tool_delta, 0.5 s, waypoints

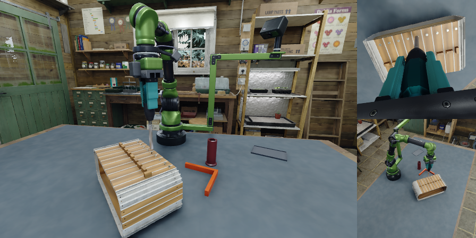R -85 82 476, 2 100 1, 55 0 -83, 31. Camera 366, 0 26 97, 100 0 0

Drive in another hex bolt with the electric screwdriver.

R498501508500500501470
